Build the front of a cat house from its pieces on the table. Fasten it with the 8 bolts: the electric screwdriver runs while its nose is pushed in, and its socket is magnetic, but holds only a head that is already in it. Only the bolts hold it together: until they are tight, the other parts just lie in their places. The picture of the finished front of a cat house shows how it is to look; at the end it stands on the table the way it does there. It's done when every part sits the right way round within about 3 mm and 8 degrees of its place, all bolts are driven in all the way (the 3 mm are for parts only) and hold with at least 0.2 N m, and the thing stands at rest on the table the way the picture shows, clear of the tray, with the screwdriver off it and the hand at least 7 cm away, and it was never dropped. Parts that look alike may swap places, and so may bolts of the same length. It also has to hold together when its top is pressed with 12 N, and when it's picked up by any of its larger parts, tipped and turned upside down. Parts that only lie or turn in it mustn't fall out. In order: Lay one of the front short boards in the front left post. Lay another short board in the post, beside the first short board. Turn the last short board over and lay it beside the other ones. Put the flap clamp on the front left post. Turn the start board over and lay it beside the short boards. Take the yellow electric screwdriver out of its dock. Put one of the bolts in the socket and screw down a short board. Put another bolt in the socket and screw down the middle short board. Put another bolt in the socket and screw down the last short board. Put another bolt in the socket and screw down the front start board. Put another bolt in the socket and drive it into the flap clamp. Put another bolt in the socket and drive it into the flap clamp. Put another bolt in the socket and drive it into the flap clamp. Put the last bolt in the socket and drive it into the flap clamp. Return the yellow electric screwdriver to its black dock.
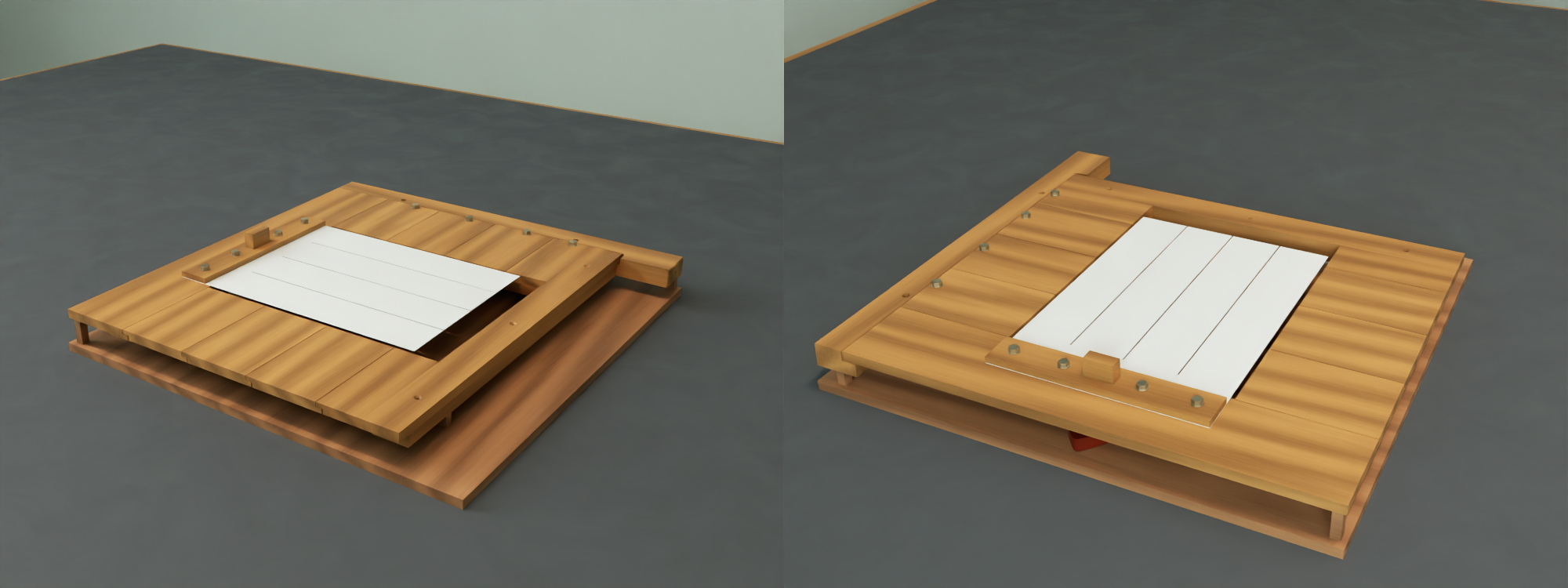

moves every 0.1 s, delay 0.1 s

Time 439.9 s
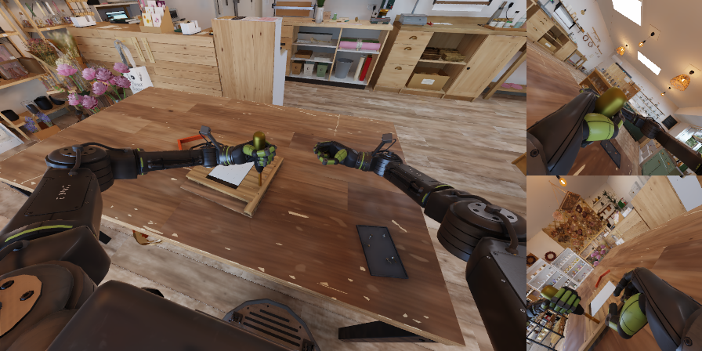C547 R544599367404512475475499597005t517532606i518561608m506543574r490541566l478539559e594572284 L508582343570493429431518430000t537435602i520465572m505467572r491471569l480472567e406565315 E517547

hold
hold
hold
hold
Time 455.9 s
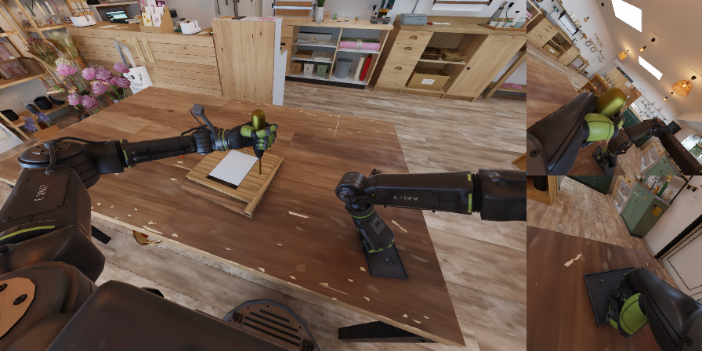C547 R582633308513599511565500424000t517537606i518557608m507544574r490541566l479540559e604547280 L509566344573492433434517427000t536435602i520465572m505467572r491471569l479472567e401561312 E517547

hold
Re503506498
hold
hold
R501500499
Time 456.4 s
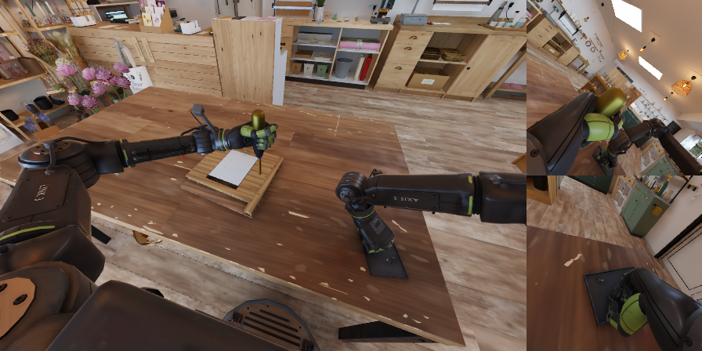C547 R582633308513599511565500424000t517537606i518557608m507544574r490541566l479540559e605548279 L508566344573492433434517427000t536435602i520465572m505467572r491471569l479472567e401561312 E517547

R501501499
hold
R500501499
R500501499
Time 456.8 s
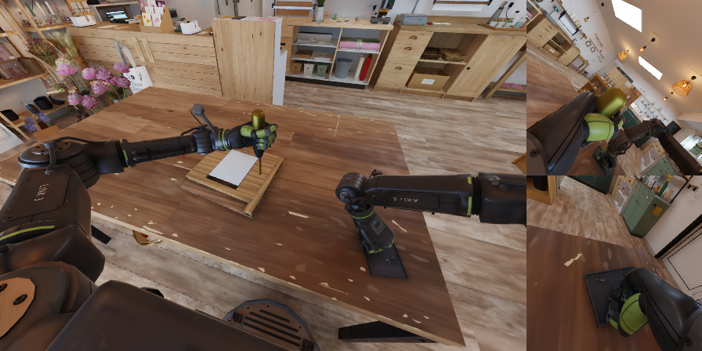C547 R582634308513599511565500424000t517537606i518557608m507544574r490541566l479540559e605548279 L508566344573492433434517427000t536435602i520465572m505467572r491471569l479472567e401561312 E517547

R500501499
Rt500504500i500495500
hold
hold
Rt500503500i500497500
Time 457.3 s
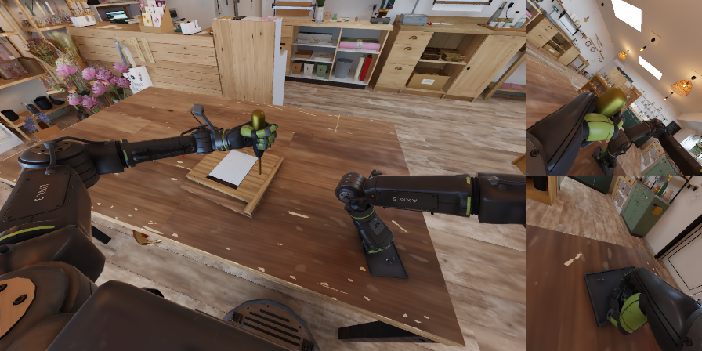C547 R582634308513599511565500424000t517540606i519553608m507544574r490541566l479540559e605549280 L509566344573492433434518427000t536435602i520465572m505467572r491471569l479472567e401561312 E517547

Rt500500499i500498499
Rt501503498i501496498m500500497r500500498l500500498 Lm500489483
Ri501496497r500500497 Ll498489481
Ri501496498m500500497l501500497
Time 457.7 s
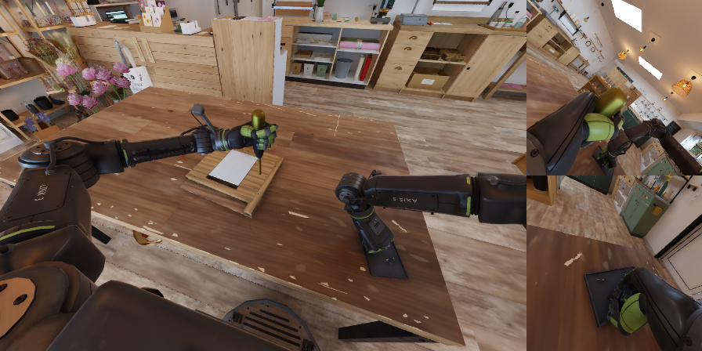C547 R582634308513599511565500424000t518540606i519553608m507544572r490541565l479540558e605549280 L509566344573492433434517427000t536435602i520465572m505467572r491471569l479472567e401561312 E517547

R501501499t500504498m500500497r500500497
Rm500500497r500500497l501500498e506516495
Rm500500497l500500498 Le501499501
Rm500500497r500500497l500500498e502507498 Lr499486481l499489481
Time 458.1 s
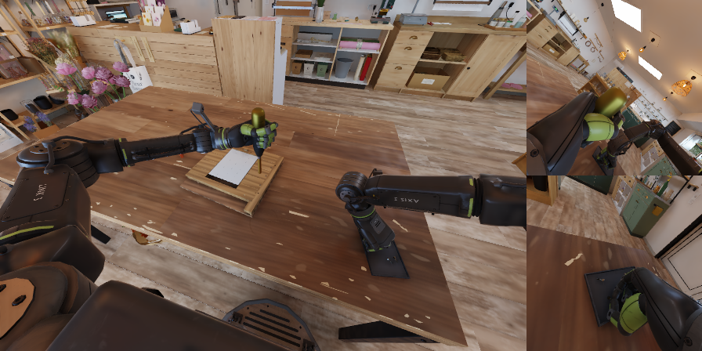C547 R582632308513598511565500424000t518540605i519553607m507544569r490540561l479540556e606549279 L509565344573492433434517427000t536435602i520465572m505467572r491471569l479472567e401559312 E517547

Rm500500497l500500498 Le501495501
R500501498m500500497r500501497l500501498
Rm500500497l500501498
hold
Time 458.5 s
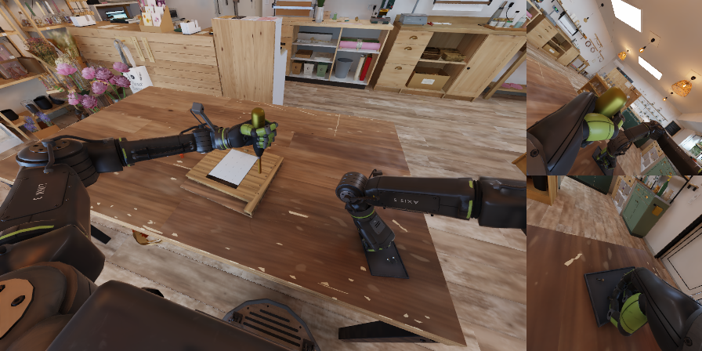C547 R582633308513599511565500424000t517540606i519552607m507544565r491541558l479540553e606551279 L509565344573492433434518427000t536435602i520465572m505467572r492471569l479472567e401560312 E517547

Rm500501498r499501499l500501499
R500499499r499501499l500501499 L503495497
R500497499 L505491494501501500500
R500493499500501501500r500501499 L510483489501503499500
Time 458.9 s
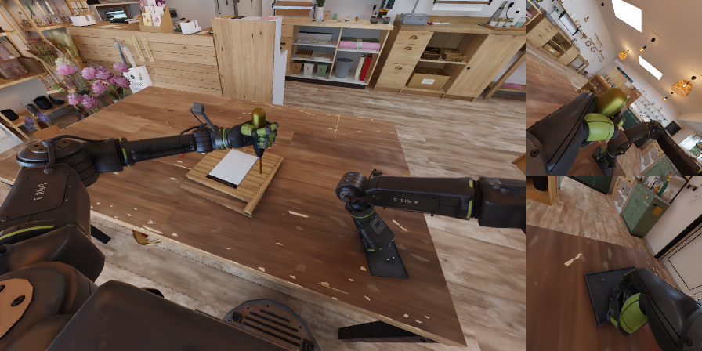C547 R582633308513599511565500424000t517540606i519552607m507545563r490542557l478542551e606551278 L509565344573492432434518427000t536435602i520465572m505467572r492471569l479472567e401560312 E517547

R499488499499503502500t501504498 L516475484501505498500
R496486500498506505500 L520467479501507498500l499488481
R494486502497510508500 L522463475501507498500
R494487502496513510500 L523462473501508498500
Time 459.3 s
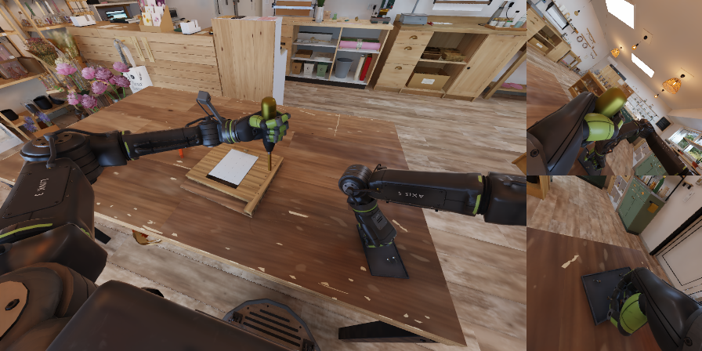C547 R580629308509599508560501420000t518540606i519552608m507545563r490543556l478542551e607549278 L516554337567490427429520432000t536435602i520465572m505467572r492471569l480472567e404557314 E517547

R493488502495514511500 L521462473500508498500
R492489502495515510500e499495500 L520463473500507499500
R491490502495515510500 L519464472501507500500e513482508
R491490502495515509500 L519465470501506502500
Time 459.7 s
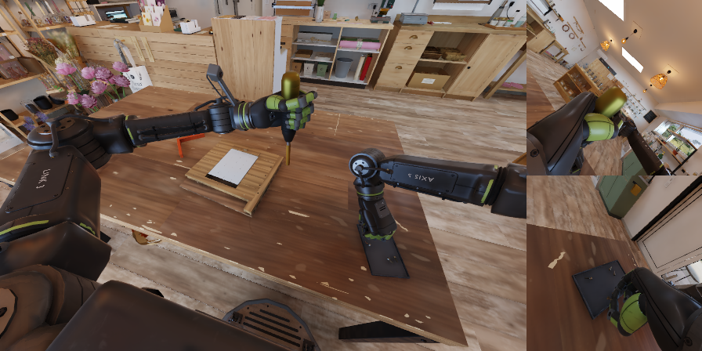C547 R576623309495600501541503409000t518540606i519552607m507545563r490543556l478542551e607547277 L524537325558488419422522441000t536435602i520465572m505467572r492471569l480472567e409551318 E517547

R491490503494515509500 L519463468501506502500
R492493501493515509500 L519469469501506504500i502492483r498487481e514473505
R492491502493515508500 L517469471502505504500e514465502
R492491501493516508500 L513477477502503504500e511468499
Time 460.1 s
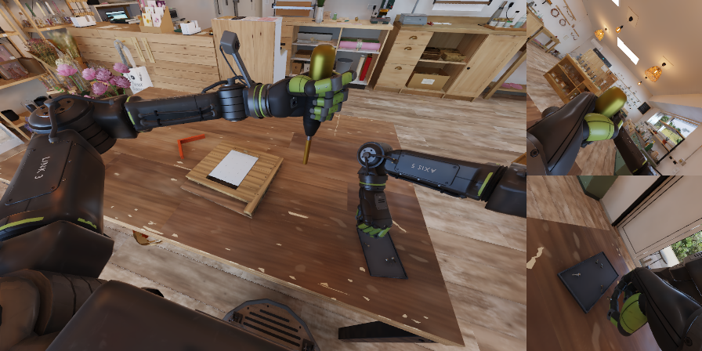C547 R572622310481598494520498402000t518540606i519552607m507545563r490543556l478542551e607550277 L532526312550490414416520449000t536435602i520465572m505467572r491471569l480472567e414544321 E517547

R491492502493516508500 L508486485501501503500l498489481e507478498
R492491502492515507500 L504492493
R491492502491515506500 L501496497
R492493502491515506500
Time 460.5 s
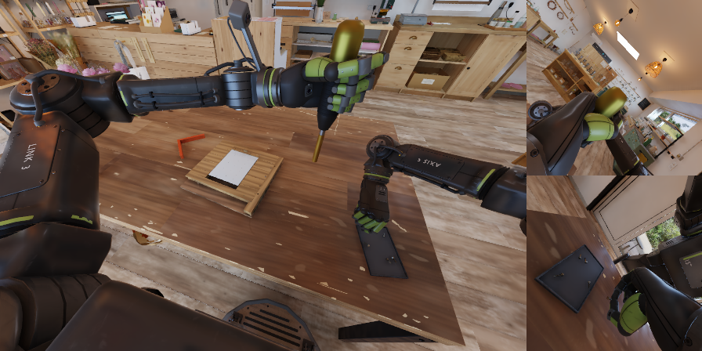C547 R568618311468594489497487401000t518540606i519552607m507545563r490543556l478542551e607552277 L535520307549492413415517450000t536435602i520465572m505467572r491471569l479472567e418534321 E517547

R492493502491515506500
R492492502491515505500
R492492501490515505500
R491492501489515505500 Lt498493496l499488481
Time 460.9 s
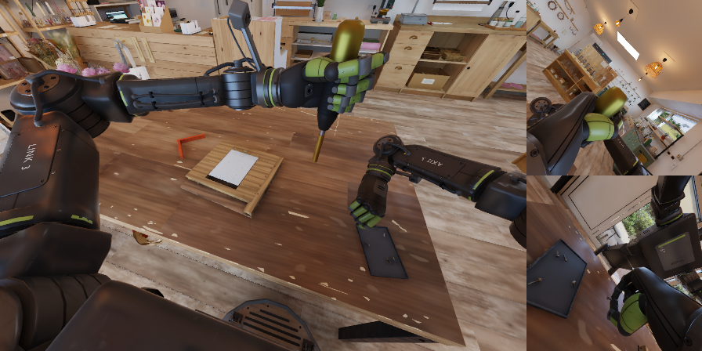C547 R564614312458589484477473407000t518540606i519552607m507545563r490543556l478542551e607555278 L535520307549492413415517450000t536435602i520465572m505467572r491471569l479472567e418534320 E517547

R491493501489515505500
R492493502489514505500
R492493501489513505500
R492493501488513504500
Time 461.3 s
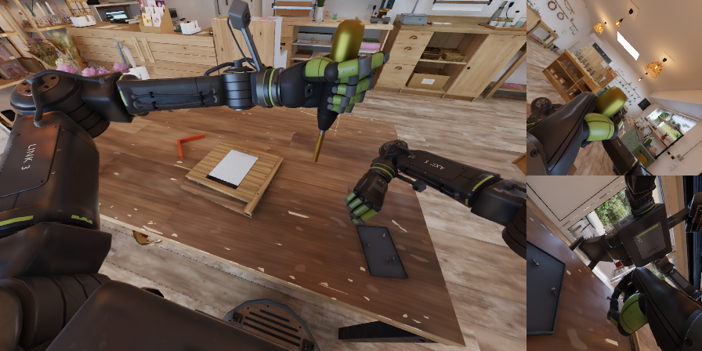C547 R560611313448583480461455420000t518540606i519552607m507545563r490543556l478542551e607559277 L535520307549492413415517450000t537435602i520465572m505467572r491471569l480472567e418534320 E517547

R492493501487514504500
R491493502487513504500
R491493501487513504500
R491493501487513504500
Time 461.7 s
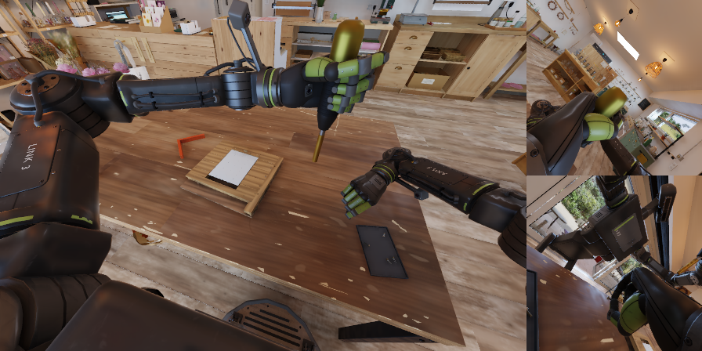C547 R556608314439575475450439439000t518540606i519552607m507545563r490543556l478542551e607563276 L535520307549492413415517450000t537435602i520465572m505467572r491471569l480472567e417534320 E517547

R492494501487513504500
R492494501486512503500
R492494501486511503500
R492494501486511504500
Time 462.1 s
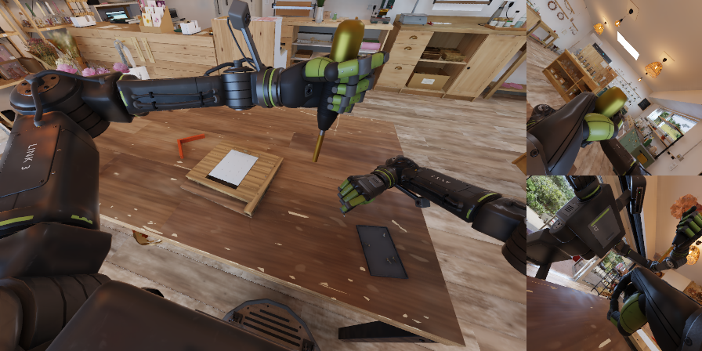C547 R552605315431567473444426463000t518540606i519552607m507545563r490543556l478542551e609566273 L535520307549492413415517450000t537435602i520465572m505467572r491471569l480472567e417534320 E517547

R492495501485511504500
R491494501485511504500
R491494501485511503500 Lt497493495
R492494501485510503500
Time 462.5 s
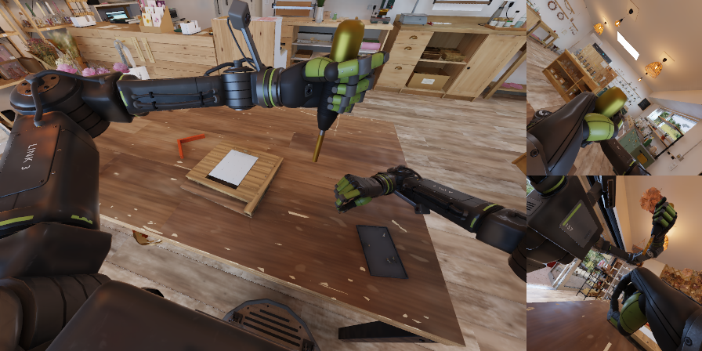C547 R548603316422556471444418490000t518540606i519552607m507545563r490543556l478542551e612568270 L535520307549492413415517450000t537435602i520465572m505467572r491471569l480472567e417534320 E517547

R492495501485510504500
R492495501485510504500 Lt497493496
R492495501484509504500
R492495501484509504500
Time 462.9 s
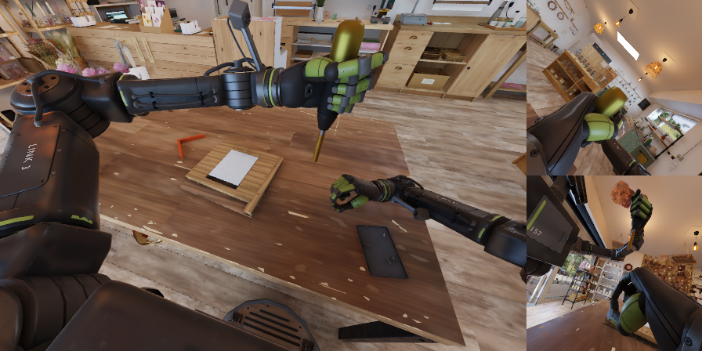C547 R545601317416545471449416517000t518540606i519552607m507545563r490543556l478542551e615570266 L535520307549492413415517450000t536434601i520465572m505467572r491471569l480472567e417534320 E517547

R491496501484509504500
R491495501483509504500
R491495501483508504500
R492496501484507504500 Lt497494497
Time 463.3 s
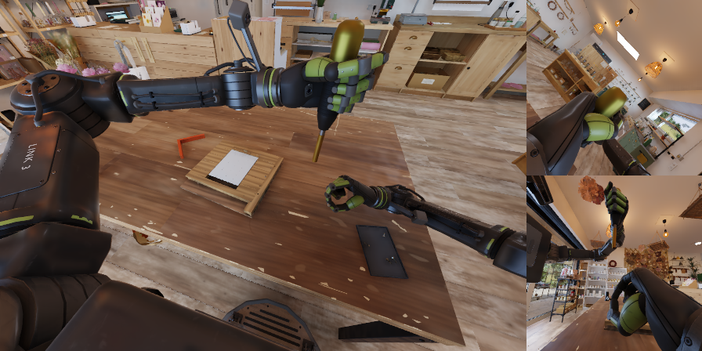C547 R541598318410533472458421544000t518540606i519552607m507545563r490543556l478542551e617572262 L535520307549492413415517450000t536434601i520465572m505467572r491471569l480472567e418534320 E517547

R492496500484507505500
R492495500484508505500
R492495501484507505500
R491495501483507505500
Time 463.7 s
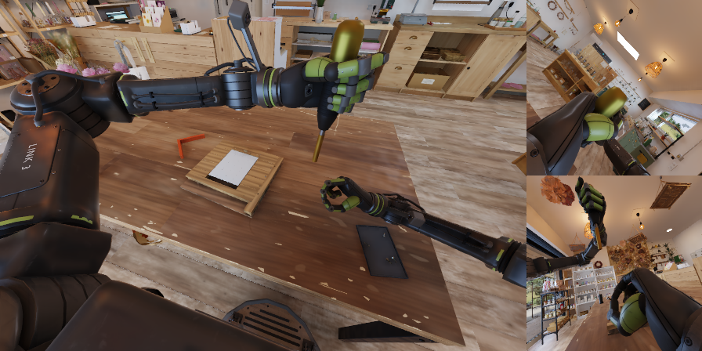C547 R537596319405520476469431566000t518540606i519552607m507545563r490543556l478542551e620573258 L535520307549492413415517450000t536435602i520465572m505467572r491471569l480472567e418534320 E517547

R491496500483507505500 Li502492482
R492496500483506505500 Ll498489482
R492496500483505505500
R491496500484506505500t501504498
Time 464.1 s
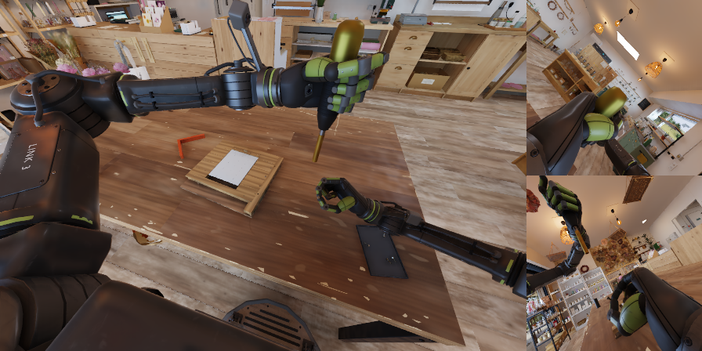C547 R534595320402507481480449584000t518540606i519552607m507545563r490543556l478542551e621574254 L535520307549492413415517450000t536435602i520465572m505467572r491471569l479472567e418534321 E517547

R491496500484506506500
R492497500483505506500e502501495
R491497500483505506500 Ll499489481
R491497501483505506500
